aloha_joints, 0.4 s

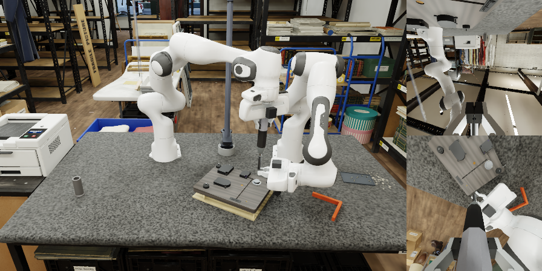R joints 13 23 41 81 -16 80 29, 529 107 415, 1 0 -100, -42 91 0, 32. L joints -5 26 11 123 76 87 -148, 531 114 205, -26 -96 -9, 97 -26 0, 1. Camera 1585 -92 879, -90 -3 -44, -3 100 0
[-0.086, 0.449, 0.187, 2.152, 1.328, 1.521, -2.587, 0.02, 0.220, 0.399, 0.715, 1.422, -0.271, 1.404, 0.498, 0.40]

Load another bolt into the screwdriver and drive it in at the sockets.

[-0.086, 0.447, 0.187, 2.153, 1.329, 1.522, -2.586, 0.17, 0.218, 0.398, 0.715, 1.424, -0.269, 1.401, 0.498, 0.28]
